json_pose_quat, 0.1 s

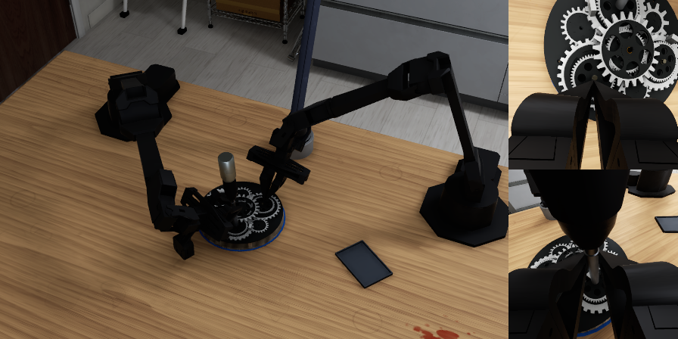R 343 -7 88, -80 40 -44, 46 89 -3, 11. L 241 24 43, 37 -16 -92, -4 -99 16, 0. Camera 1323 502 1231, -66 -31 -68, -41 91 -1
{"right": {"position": [0.343, -0.007, 0.088], "rotation": [0.515, -0.208, -0.824, -0.113], "gripper": 0.011}, "left": {"position": [0.241, 0.024, 0.043], "rotation": [0.082, 0.979, -0.006, 0.187], "gripper": 0.000}}

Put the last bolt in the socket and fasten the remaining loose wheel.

{"right": {"rotation": [0.515, -0.209, -0.824, -0.113], "gripper": 0.001}, "left": {"rotation": [0.082, 0.979, -0.007, 0.187]}}
